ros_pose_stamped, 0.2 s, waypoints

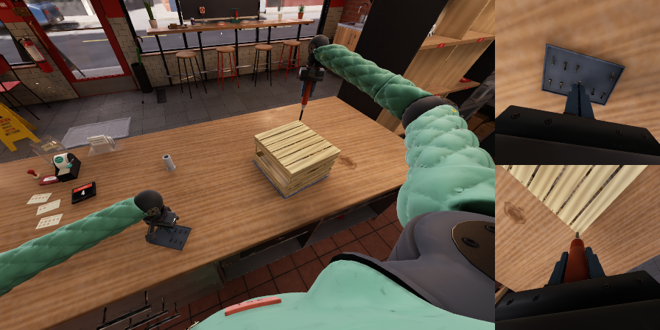R 870 -646 1111, 0 0 -100, 44 90 0, 31. L 553 156 798, -1 -2 -100, 51 86 -3, 2. Base. Head -21 46. Camera 140 -32 1526, 64 -25 -73, -36 -93 0
right_pose: {position: {x: 0.8704, y: -0.6465, z: 1.1115}, orientation: {x: 0.224, y: 0.975, z: 0.002, w: 0.001}}
right_gripper: {position: 0.0309}
left_pose: {position: {x: 0.5525, y: 0.1558, z: 0.7978}, orientation: {x: -0.264, y: -0.964, z: 0.013, w: 0.002}}
left_gripper: {position: 0.0017}
base: {forward: 0.0000, left: 0.0000, turn_left: 0.000}
head: {pan: -0.371, tilt: 0.802}

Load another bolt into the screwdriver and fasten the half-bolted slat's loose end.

right_pose: {position: {x: 0.8699, y: -0.6461, z: 1.1205}, orientation: {x: 0.224, y: 0.975, z: 0.002, w: 0.001}}
right_gripper: {position: 0.0207}
left_pose: {position: {x: 0.5679, y: 0.1177, z: 0.8218}, orientation: {x: -0.192, y: -0.981, z: 0.038, w: 0.012}}
left_gripper: {position: 0.0004}
